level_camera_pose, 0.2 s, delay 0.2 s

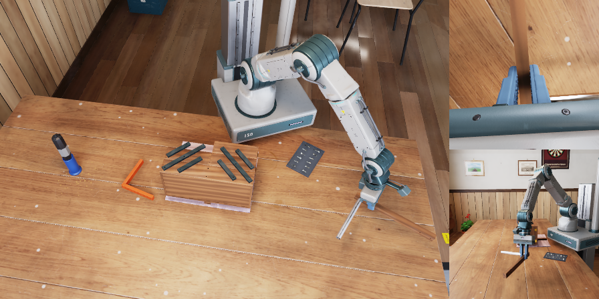R 494 1071 588, 23 97 -8, -59 7 -81, 14. Base. Camera 1937, 0 80 60, 100 0 0
R623768397523597492441507419014 B500500500

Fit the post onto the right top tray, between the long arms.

R614744403538592502435528429000
